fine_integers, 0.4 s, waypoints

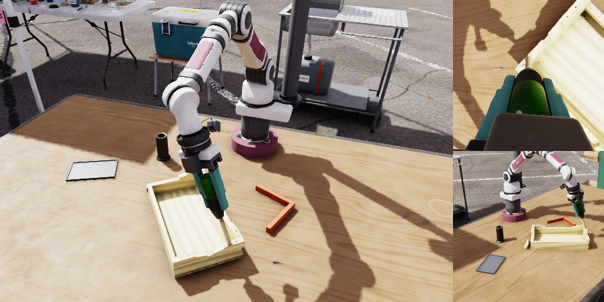R 509 23 167, 11 34 -94, -24 -90 -35, 33. Camera 1044 201 688, -79 -23 -56, -29 96 2
50900,2313,16650,-27602,3632,-901,3259

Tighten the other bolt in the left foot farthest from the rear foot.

50843,2321,18588,-28042,3684,-831,0
